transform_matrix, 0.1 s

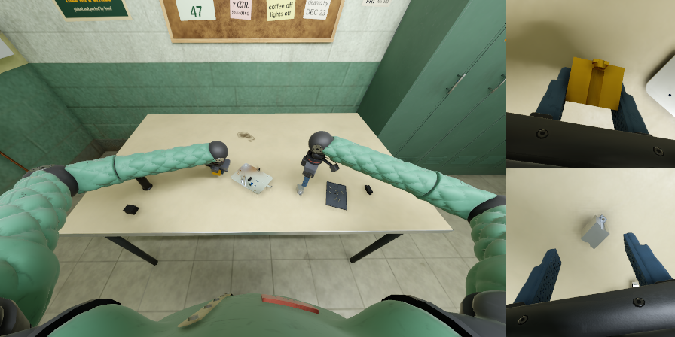R 632 -257 109, 0 1 -100, -87 49 1, 70. L 730 177 59, 33 18 -93, -17 -96 -24, 42. Base. Head -1 47. Camera 143 -2 719, 67 -1 -74, -1 -100 0
right matrix: -0.492 -0.870 -0.003 0.632 -0.870 0.492 0.006 -0.257 -0.004 0.005 -1.000 0.109; gripper: 0.070
left matrix: 0.930 -0.170 0.327 0.730 -0.237 -0.955 0.178 0.177 0.282 -0.243 -0.928 0.059; gripper: 0.042
base: 0.000 0.000 0.000
head: -0.011 0.825

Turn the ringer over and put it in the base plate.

right matrix: -0.492 -0.870 -0.001 0.632 -0.870 0.492 0.006 -0.258 -0.004 0.004 -1.000 0.109
left matrix: 0.950 -0.304 0.067 0.741 -0.310 -0.909 0.277 0.139 -0.024 -0.284 -0.958 0.065; gripper: 0.032
